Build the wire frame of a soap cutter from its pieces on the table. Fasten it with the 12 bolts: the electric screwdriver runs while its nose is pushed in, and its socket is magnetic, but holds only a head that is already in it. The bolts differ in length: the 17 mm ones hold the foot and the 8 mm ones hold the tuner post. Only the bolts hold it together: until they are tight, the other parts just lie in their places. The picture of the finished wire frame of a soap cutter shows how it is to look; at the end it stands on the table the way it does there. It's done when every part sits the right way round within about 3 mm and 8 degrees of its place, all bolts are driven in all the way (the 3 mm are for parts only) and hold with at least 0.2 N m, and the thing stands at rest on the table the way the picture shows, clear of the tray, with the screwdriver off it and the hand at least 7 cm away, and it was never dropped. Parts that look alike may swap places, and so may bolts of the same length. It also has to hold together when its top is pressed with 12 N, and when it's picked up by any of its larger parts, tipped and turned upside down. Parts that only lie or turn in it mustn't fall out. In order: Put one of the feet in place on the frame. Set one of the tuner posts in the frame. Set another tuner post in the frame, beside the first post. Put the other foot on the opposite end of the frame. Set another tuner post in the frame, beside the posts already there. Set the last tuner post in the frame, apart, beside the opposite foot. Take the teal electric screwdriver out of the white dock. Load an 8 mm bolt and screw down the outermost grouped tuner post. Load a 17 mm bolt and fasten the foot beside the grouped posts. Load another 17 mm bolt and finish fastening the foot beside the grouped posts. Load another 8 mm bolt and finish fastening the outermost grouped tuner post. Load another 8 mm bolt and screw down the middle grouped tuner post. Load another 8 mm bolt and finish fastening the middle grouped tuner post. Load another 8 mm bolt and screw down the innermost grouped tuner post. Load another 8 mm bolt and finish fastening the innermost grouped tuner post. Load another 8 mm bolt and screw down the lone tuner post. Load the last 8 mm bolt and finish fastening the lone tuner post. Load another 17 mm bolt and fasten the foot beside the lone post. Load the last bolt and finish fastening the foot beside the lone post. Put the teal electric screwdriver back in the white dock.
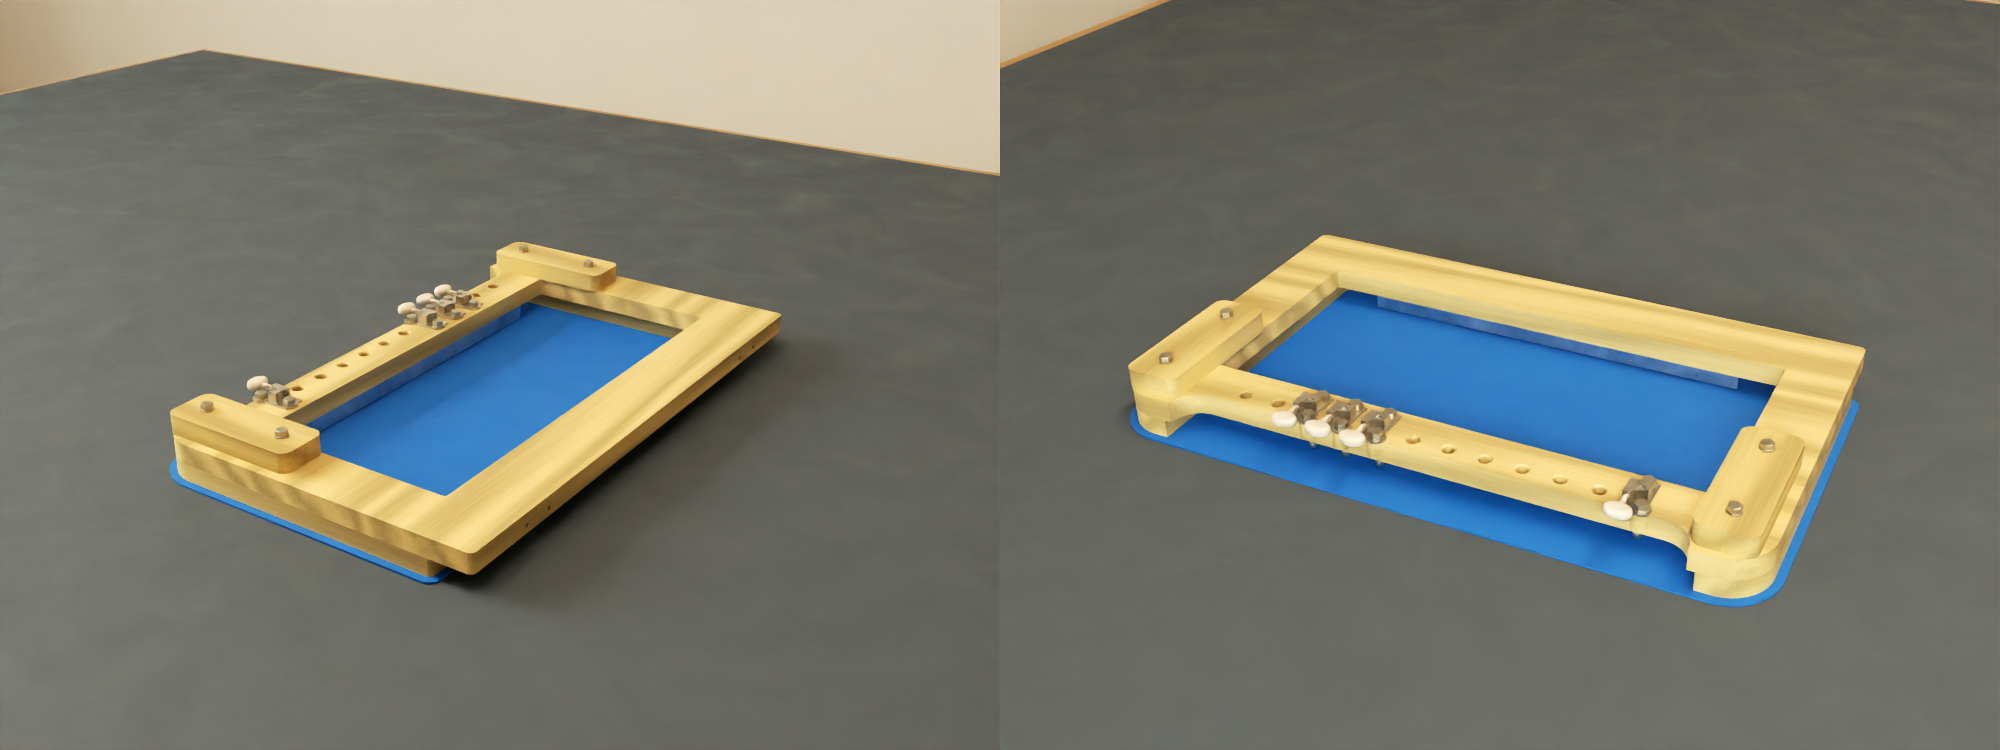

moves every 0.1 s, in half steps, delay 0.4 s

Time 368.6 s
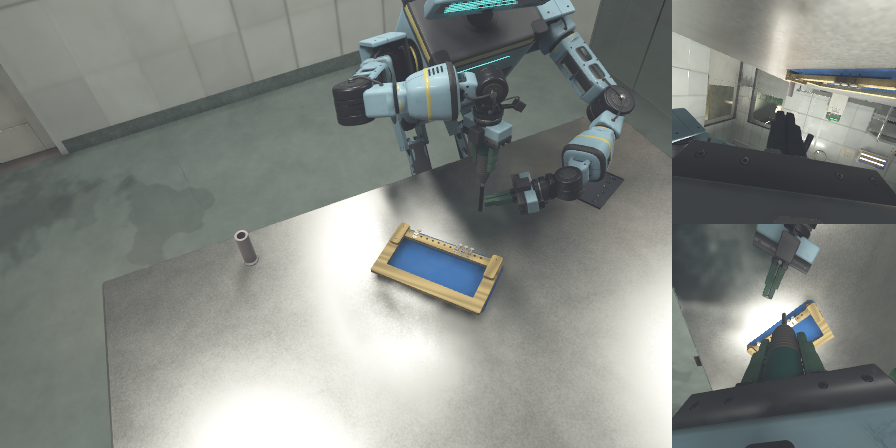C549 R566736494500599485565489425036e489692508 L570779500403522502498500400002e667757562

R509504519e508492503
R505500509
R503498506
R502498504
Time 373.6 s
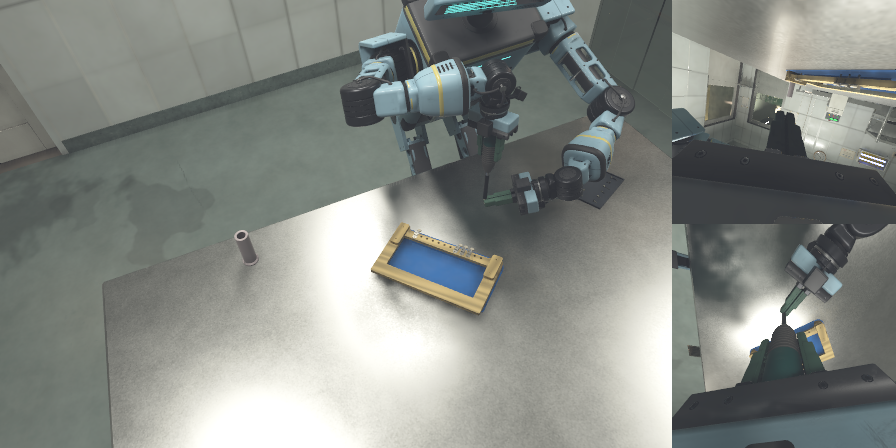C549 R570740502500600496571497429036e494693507 L570779500403523502499500400002e668757562

R498500500502550500500
R498498500500554498500e495488507
R500496500500554498500
R500496502500554500500
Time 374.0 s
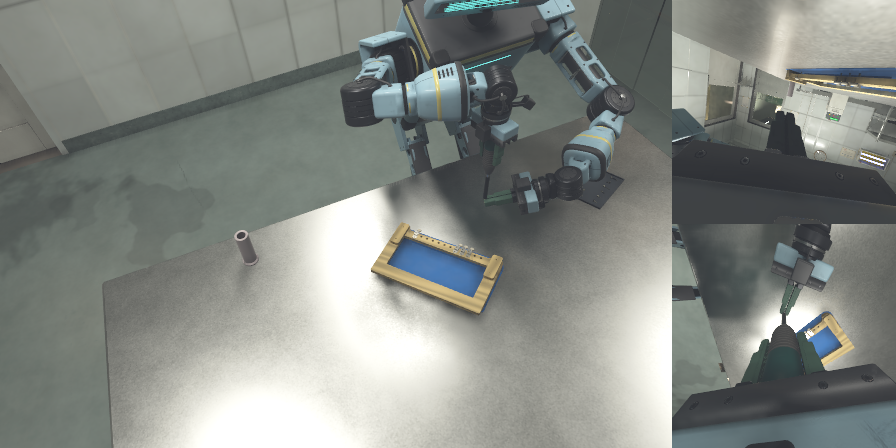C549 R570740500500600500545500411036e493692507 L570779500403523502498500400002e667757562

R500496502500552500500
R500496500500550500500e499486506
R500496500500550500500 L500500500
R500496500500552500500
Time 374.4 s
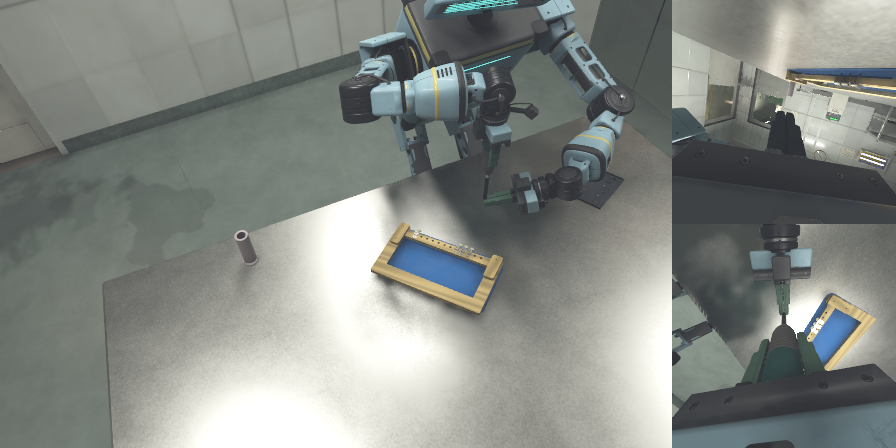C549 R570740500501600500512500401036e493691508 L570779500403522502498500400001e668757562

R500496500500544500500
R500498500500526500500
hold
R500498500498498500500
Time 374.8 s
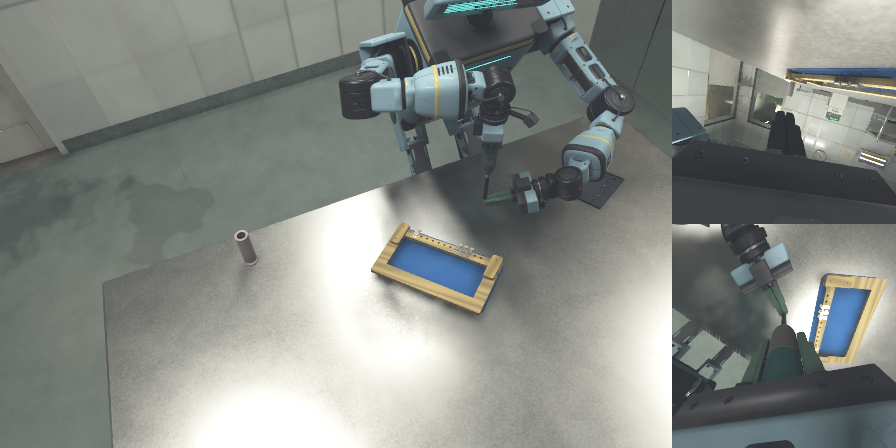C549 R570740500501600500469500405036e493688509 L570779500403522502499500400002e668757562

R500498500498494500500
hold
R500496500
Re501492504
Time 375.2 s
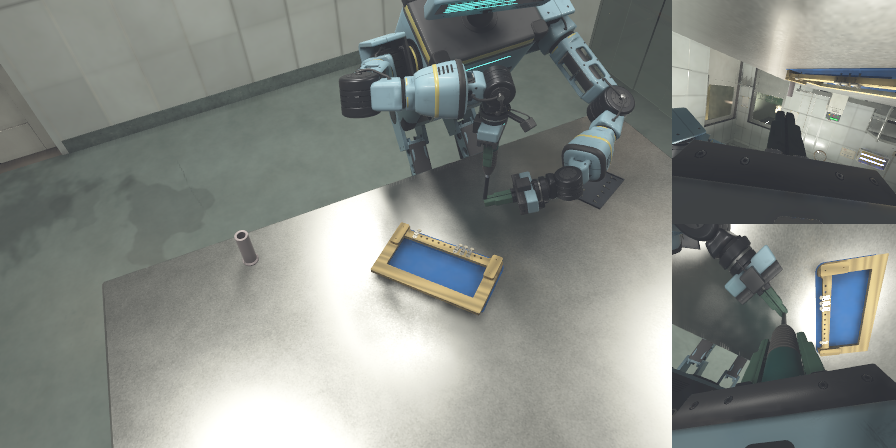C549 R570740500501600500458500409036e493688509 L570779500403522502499500400001e668757562

hold
hold
hold
hold
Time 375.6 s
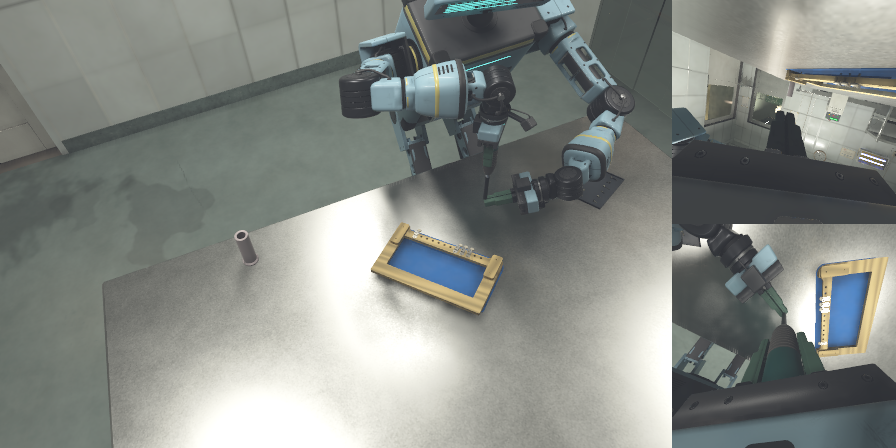C549 R570740500501600499460500408036e493688509 L570779500403522501499500400002e668757562

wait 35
L500502500500500500514
L500502500500500500507
hold
hold
hold
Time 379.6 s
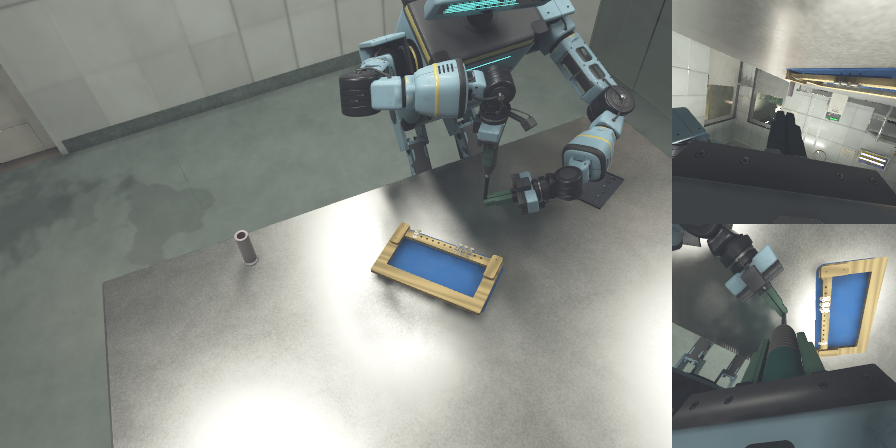C549 R570740500501600499460500408036e493688509 L570779500403522501499500400002e668757562

R500492500 L508498501
R500488498 L518496500498500498500
R500486488 L536492499
R503488473 L551492502497502494500
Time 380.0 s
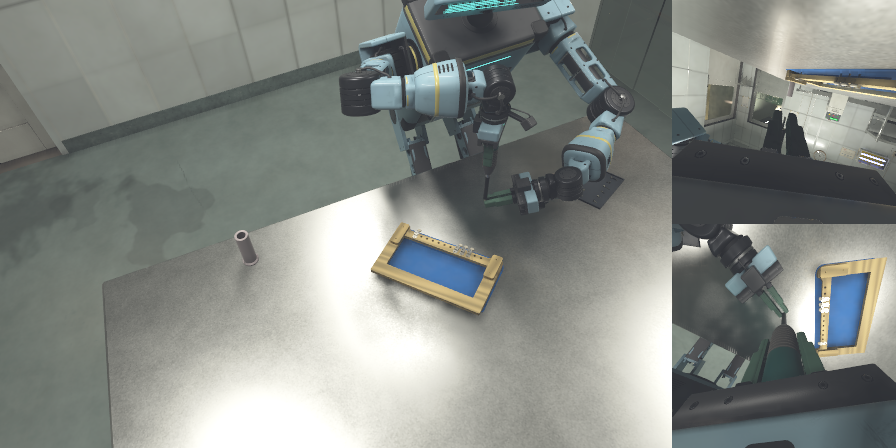C549 R570740500501600499460499408036e493687510 L570779500403522501499500400008e668757562

R504496453 L568498507492502487500
R506508437 L578502514487502477500e557458521
R506522419 L590512523479506464500
R506528406e528522486 L599516530474510455500
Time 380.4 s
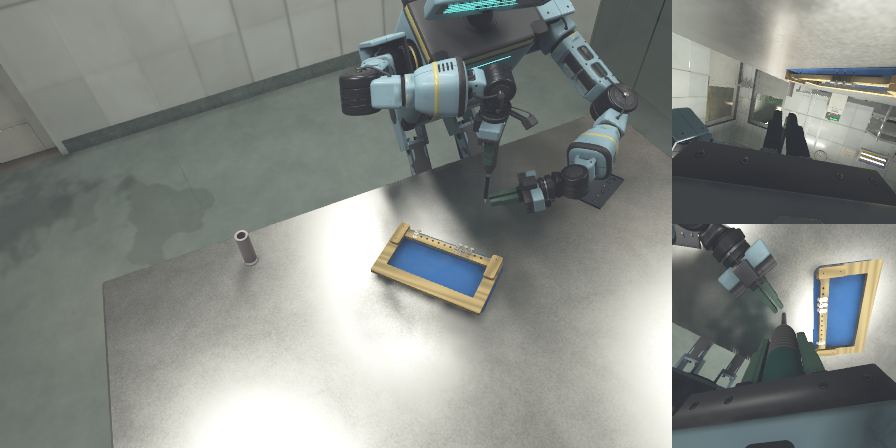C549 R570738498501600499460499408036e493687510 L576778500403524501499499400008e670756563

R506530402 L603520533474512451500
R504528407 L605518531473512449500e555430535
R502528425 L602518527475516449500
R503530445 L602518527477518450500
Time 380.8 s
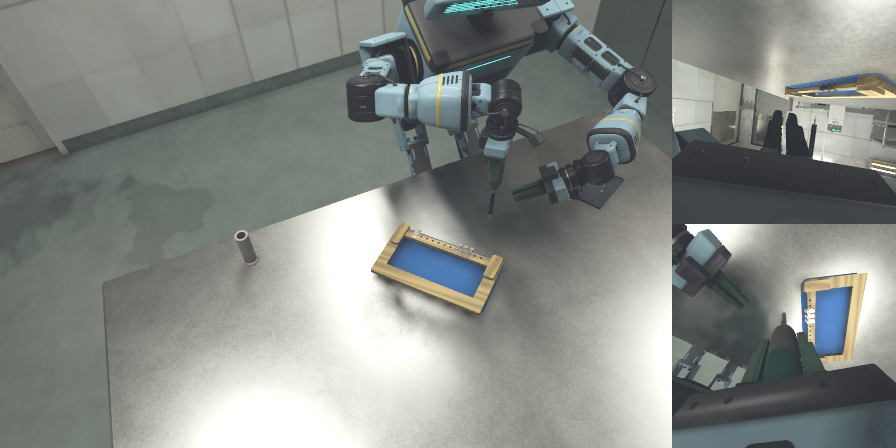C549 R571741483501600499460500408036e496690507 L593780503410543500494488401008e682748567

R502528467 L605520531481520448500e532446530
R502522486 L607520533481522446500
R501514494 L605518533485524445500
R502506498 L603518533487524447500e518460528
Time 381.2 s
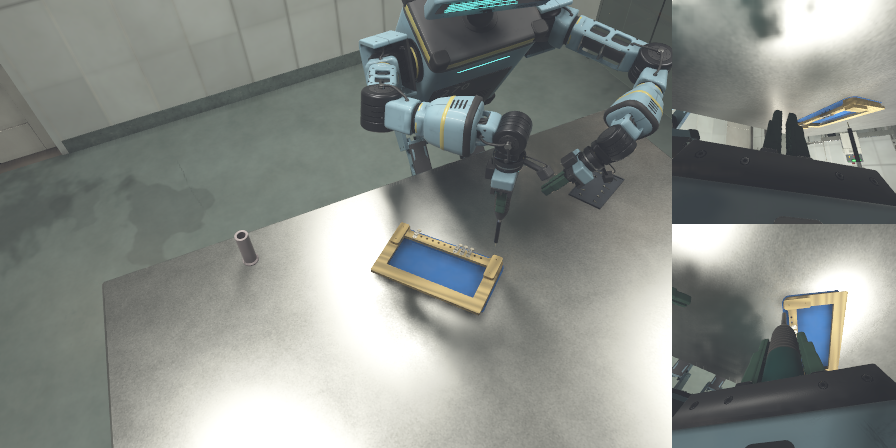C549 R572747466501600499460500408036e504695504 L615784510431573497477474406008e694734575

R502502500 L607516533489526445500
R502502502 L607516533493526446500
L593522530496522452500
R500498500 L575524523497518462500e508488513
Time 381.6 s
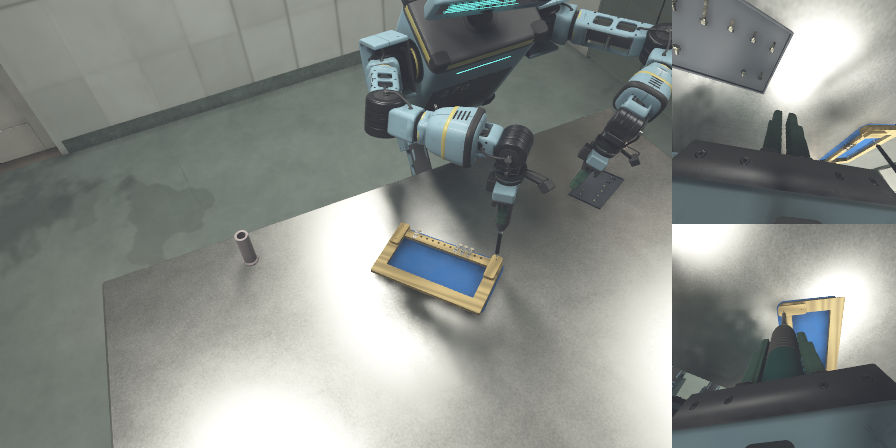C549 R572752462501600499460499408036e506699503 L638788517463593494452476416008e700724582

Re502498502 L552530513498514472500
L533530508500508484500
L514524502501504492500
L504518501
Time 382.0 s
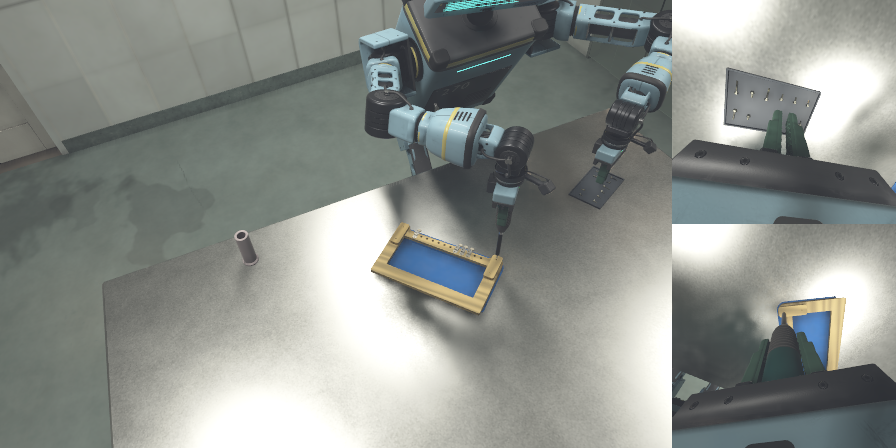C549 R573753462501600499460499408036e506699503 L659792523498600492432493427008e704719588

L500510500
hold
hold
hold
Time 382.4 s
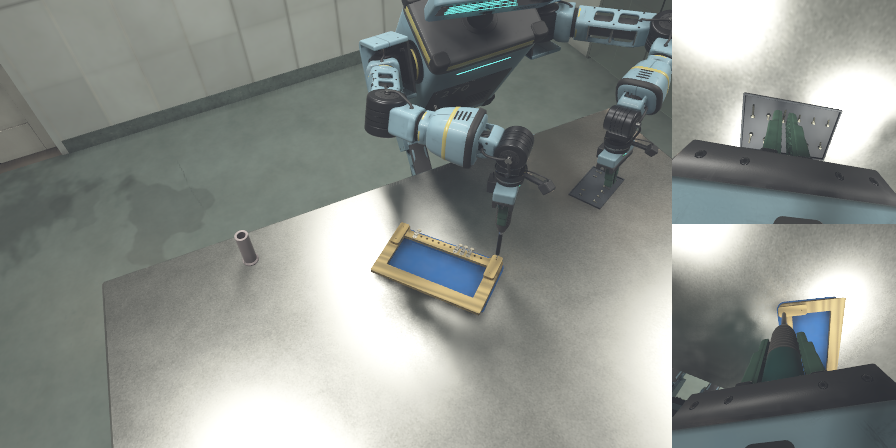C549 R573753462501600499460499408036e506699503 L665798524508599492428500431008e704719589

hold
hold
hold
hold
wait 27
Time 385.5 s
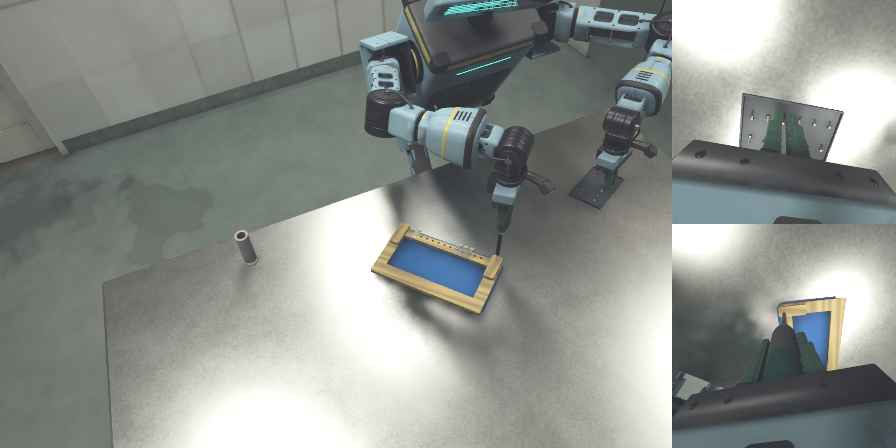C549 R573753462501600499460499408036e506699503 L665798524508599492428500431008e704720588

hold
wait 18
R500498500
R500500500 L500502500
R502502500 L500506500
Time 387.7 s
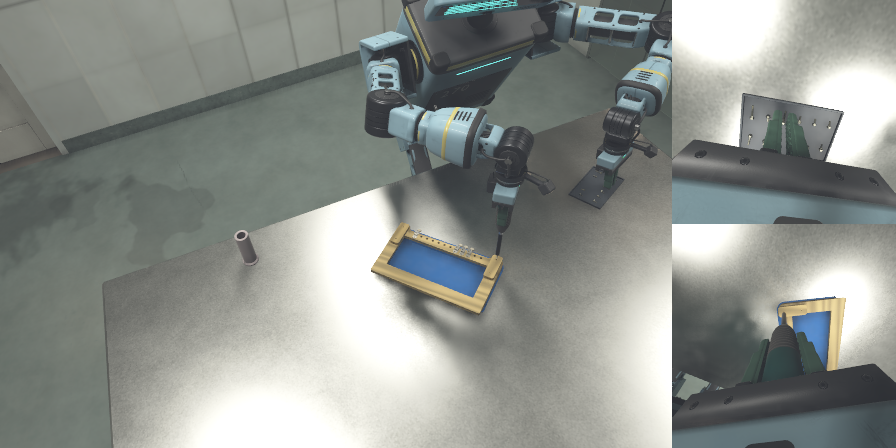C549 R573753462501600499460499408036e506699503 L665798524508599492428500431008e704720588

R502502500 L500512500
R502502500 L500514500
R500504502 L500514500
R500504502 L500510500
R500502500
R500502500 L500502500
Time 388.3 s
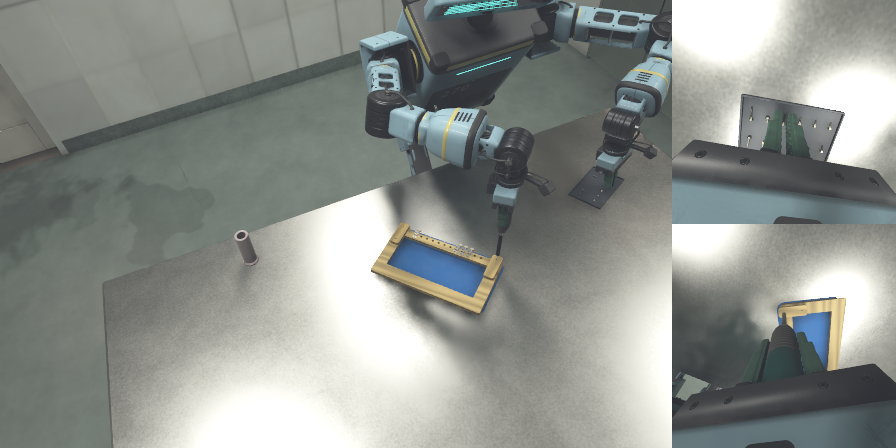C549 R573754462501600499460499408036e507699503 L665800524508599492428500431008e704720588

hold
L500502498
R498502498 L500502498500500500493
hold
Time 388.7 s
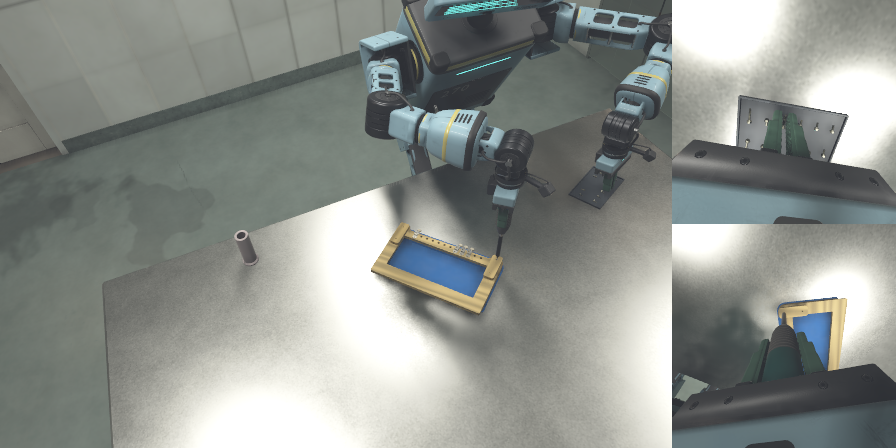C549 R573755462501600499460499408036e507700503 L665802524508599492428500431008e704721588

hold
R500502500
hold
hold
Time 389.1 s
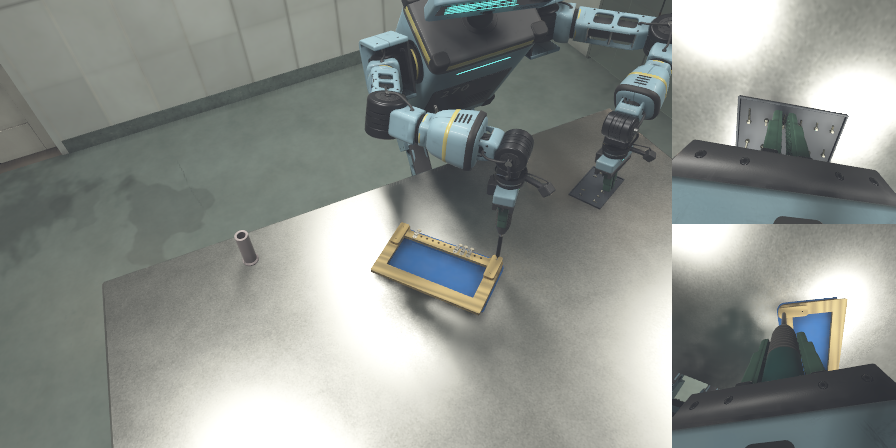C549 R573755462501600499460499408036e507700503 L665802524508599492428500431006e704721588

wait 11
R500500500
hold
hold
R498500500
hold
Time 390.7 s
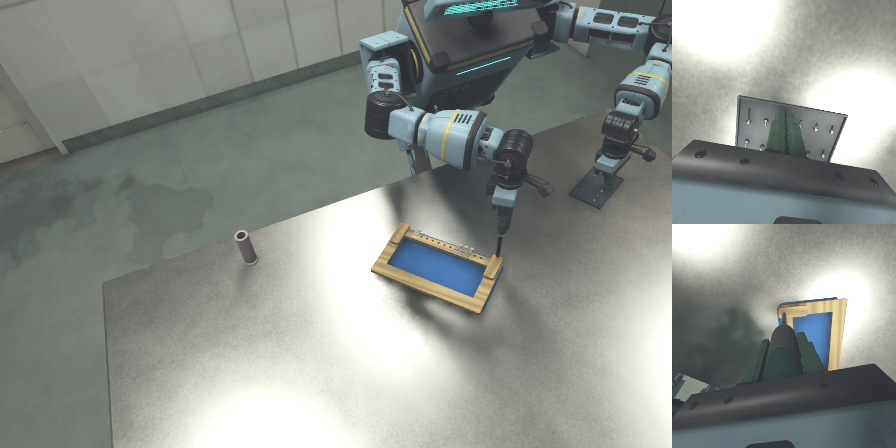C549 R573755462501600499460499408036e506700503 L665802524508599492428500431002e704722588

hold
hold
R498500500
hold
R500500500
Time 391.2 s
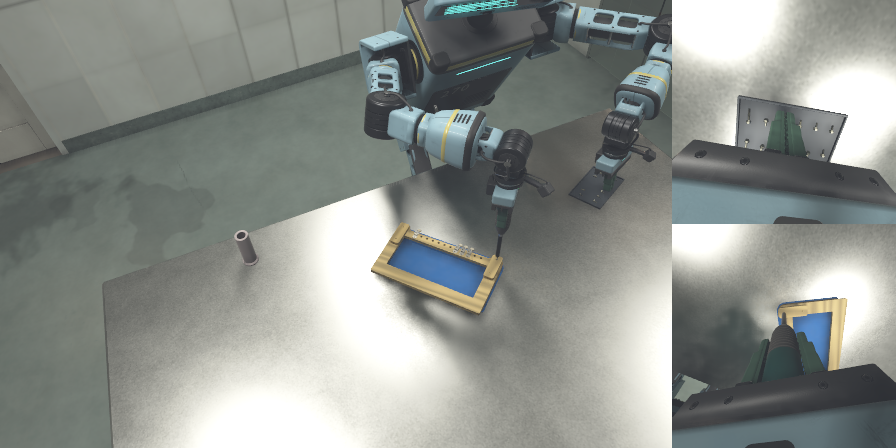C549 R573755462502600499460499408036e506700503 L665802524508599492428500431002e704721588

R502500498
R502500498
hold
hold
hold
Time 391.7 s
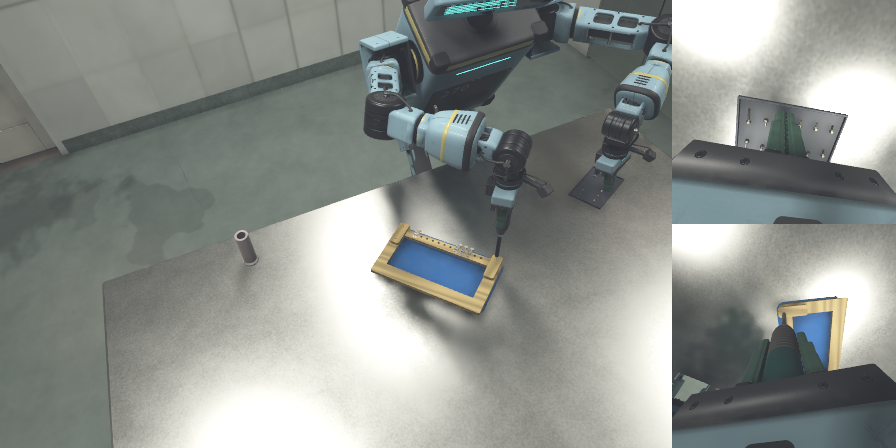C549 R572755462501600499460500408036e506700503 L665802524508599492428500431002e704721588

hold
hold
hold
hold
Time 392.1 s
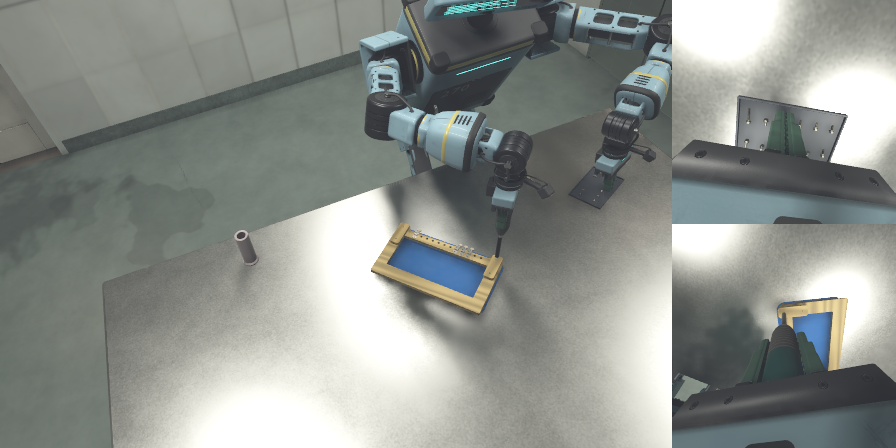C549 R573756462501600499460500408036e506700503 L665802524508599492428500431002e704721588

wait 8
R502500500 L502500500
R502504500 L502494500
R500508502 L500482500
R500510502 L496470501500498502500
R500512500 L481462496501494508500
R500510500 L463458491500490518500e498482496
R500512500 L437464482502486532500
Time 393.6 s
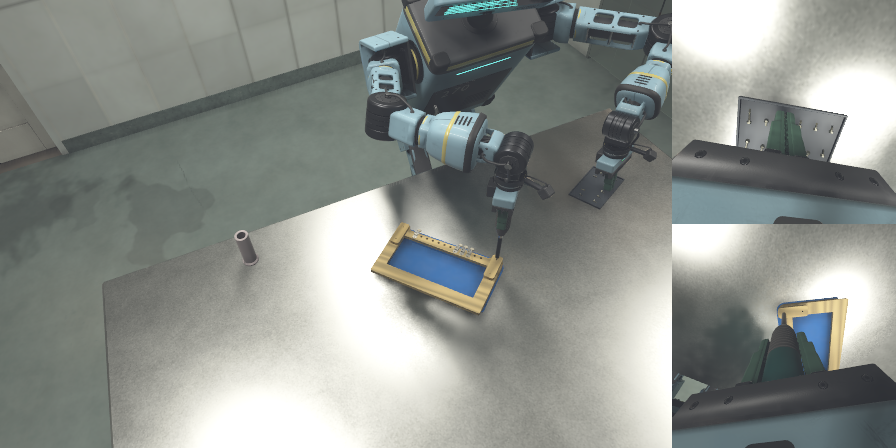C549 R573756462501600499460500408036e507701503 L666801524508599492428500431002e704721588

L412472473504480544500
R498510500 L397482471506476550500
L393486467509474551500e483526474
L391484468511474555500
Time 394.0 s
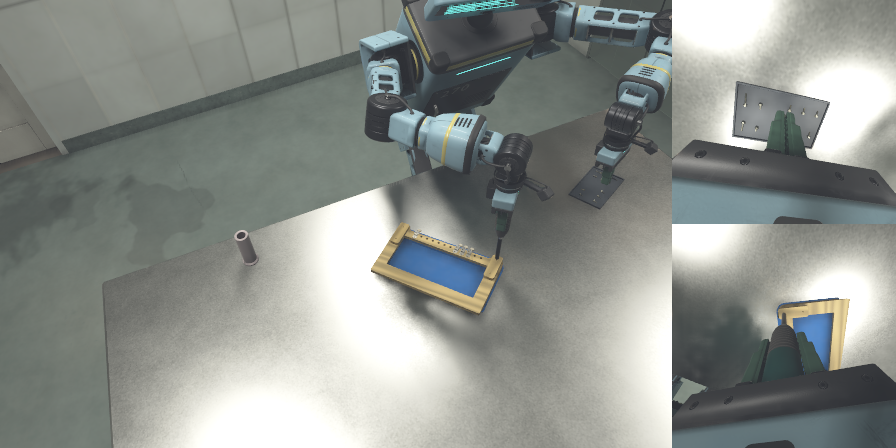C549 R573758462501600499460499408036e506702503 L658792522495600492434491426002e703718587

L387482468513476557500
R500512500 L385486470520476558500e474552467
L385482466522478558500
R500508500 L389480466523480555500
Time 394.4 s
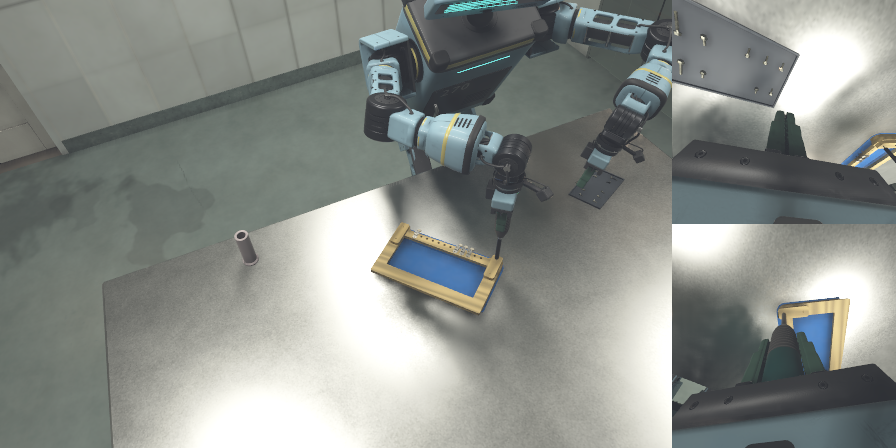C549 R573758462501600499460499408036e506700503 L635787515460592495455475414002e699724581

L393480469523482553500
L395478469525484553500e453562468
L395476467527486553500
R500508500 L395480469526490549500
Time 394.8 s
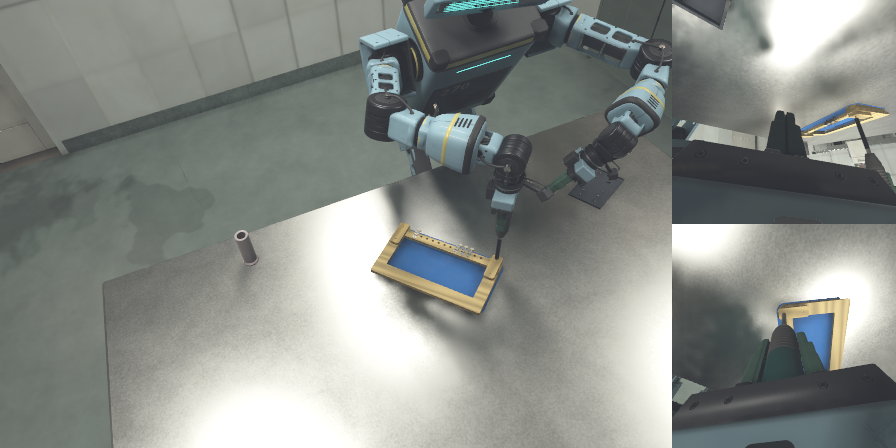C549 R573758462501600499460499408036e506701503 L614784510430572498477476406002e695732576

R500508500 L398484475523494541500
L413494483516496528500
L428502491508498515500
L449506496505498505500
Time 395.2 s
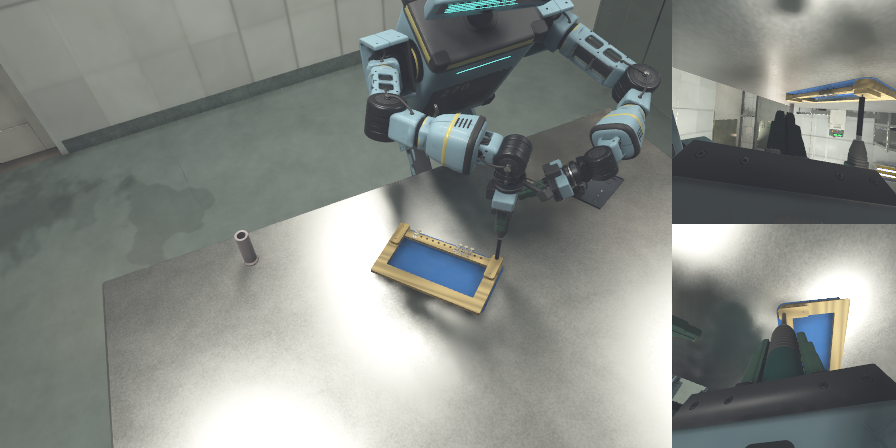C549 R573758462501600499460499408036e506701503 L591779503409540500495490401002e684746568

R500510500 L466506498502498502500
L482506498e484512500
hold
hold
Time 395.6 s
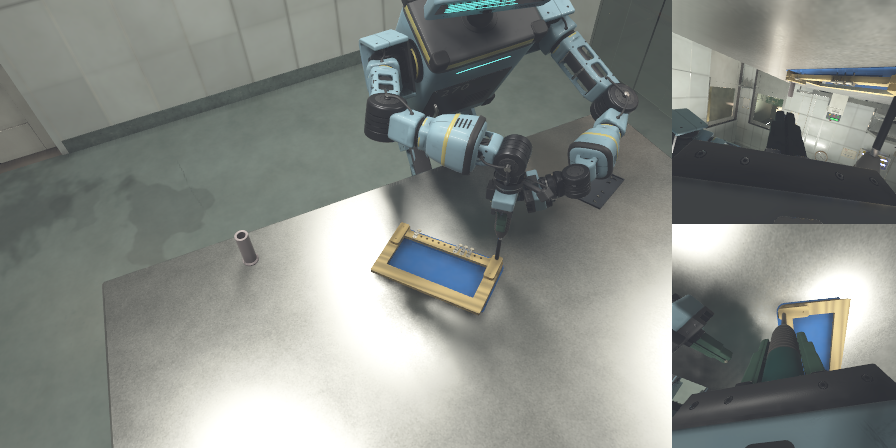C549 R573758462501600499460499408036e506701503 L572778500403523502498500400002e669757562

hold
hold
hold
hold
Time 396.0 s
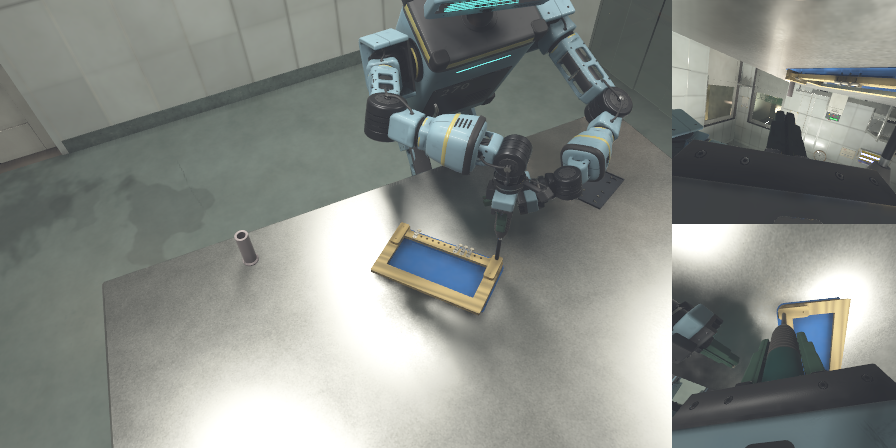C549 R573759462501600499460499408036e506701503 L570779500403523501499500400002e667759562

R500508500
R500510500
hold
hold
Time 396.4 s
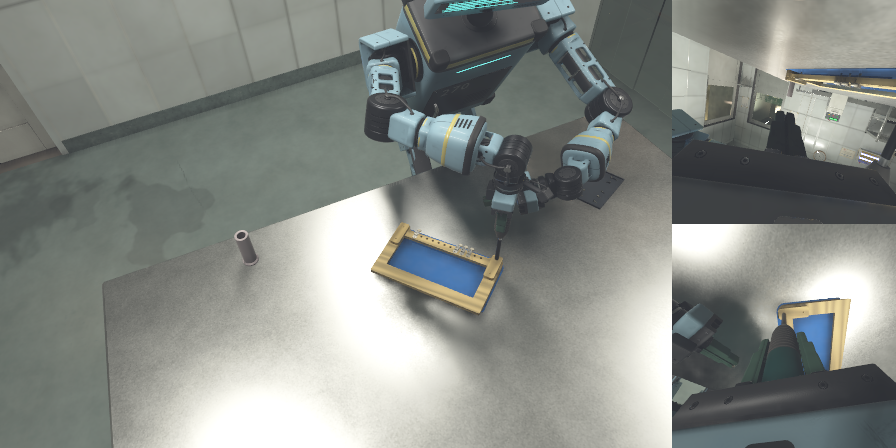C549 R573759462501600499460499408036e506701503 L570779500403523501499500400002e667759562

hold
hold
hold
R500510500
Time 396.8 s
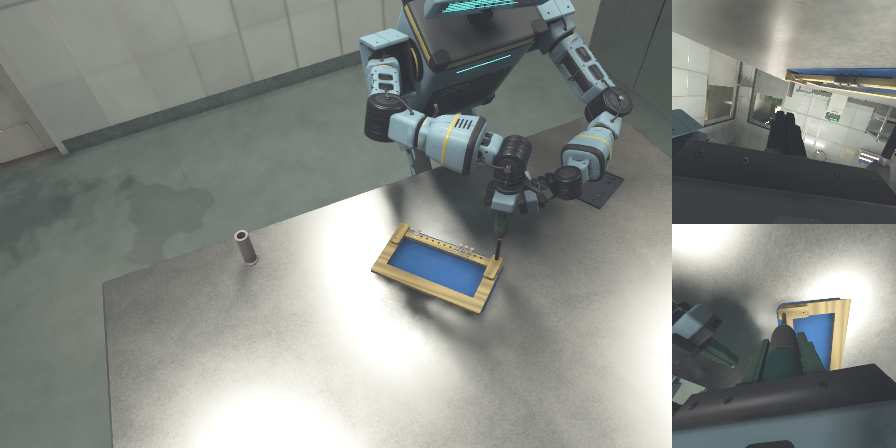C549 R573759462501600499460499408036e506701503 L570779500403523501499500400002e667759562

hold
hold
hold
hold
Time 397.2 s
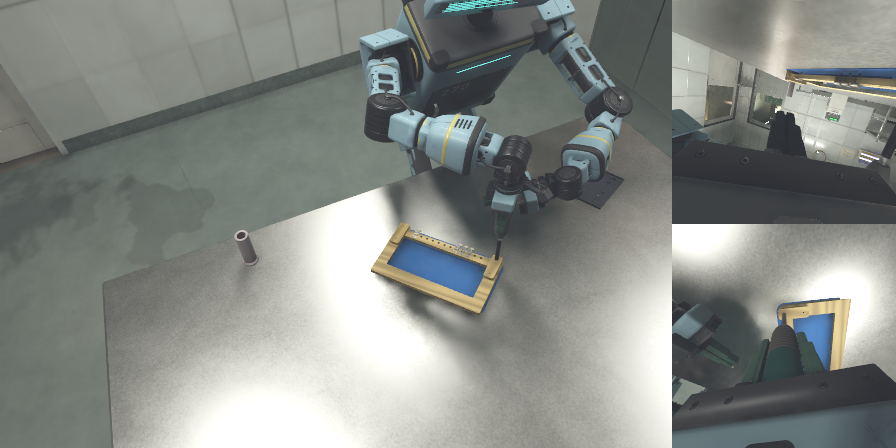C549 R573759462501600499460499408036e506701503 L570779500403523501499500400002e667759562

hold
R500510500
hold
hold
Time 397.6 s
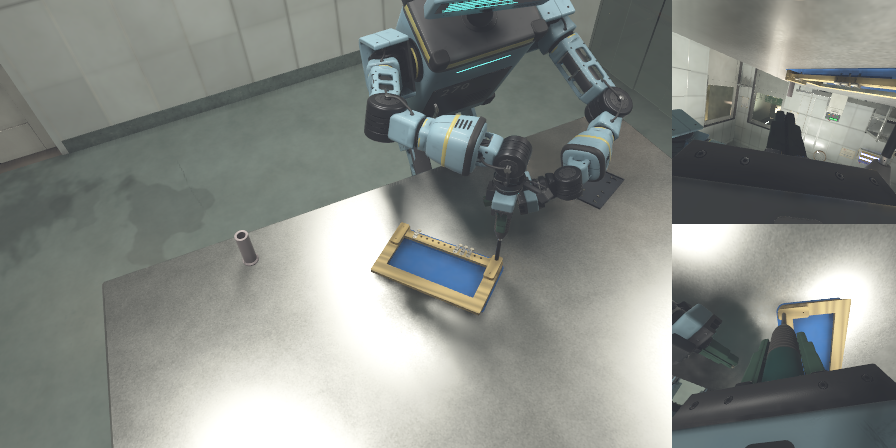C549 R573759462501600499460499408036e506701503 L570779500403523501499500400002e667759562

hold
hold
hold
hold
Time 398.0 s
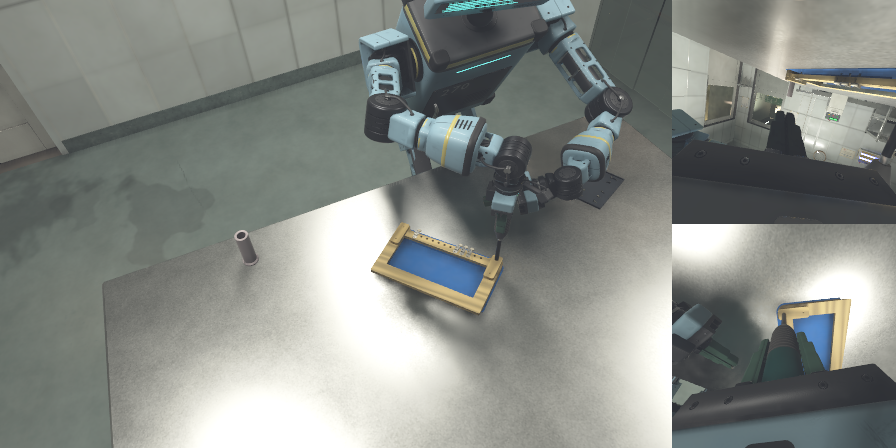C549 R573760462501600499460499408036e506702502 L570779500403523501499500400002e667759562

hold
R500508500
hold
hold
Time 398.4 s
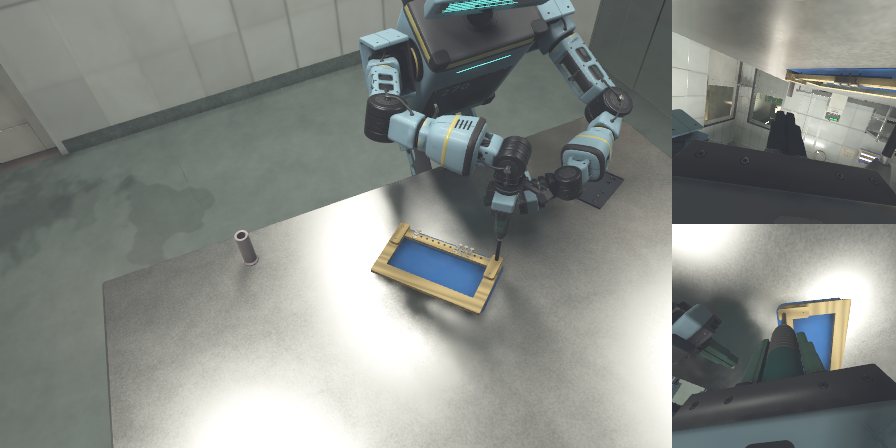C549 R573760462501600499461499408036e506702502 L570779500403523501499500400002e667759562

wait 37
R500506500500498500500
R500502500500496500500
R500496500500494500500
R500492500500494500500
